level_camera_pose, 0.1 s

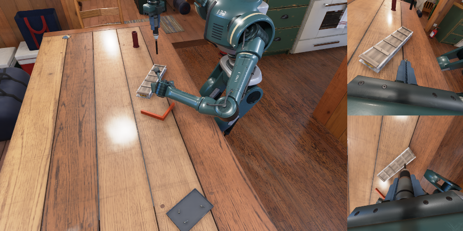R -101 514 1230, 1 100 1, 67 -1 74, 30. L -61 729 994, -5 51 86, 99 -6 9, 2. Base. Camera 822, 0 69 72, 100 0 0
R475628557501600501567499574030 L485682498495551586599494509002 B500500500

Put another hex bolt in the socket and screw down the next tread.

R475628557501600500567499574000 L482681511495544590600496507003
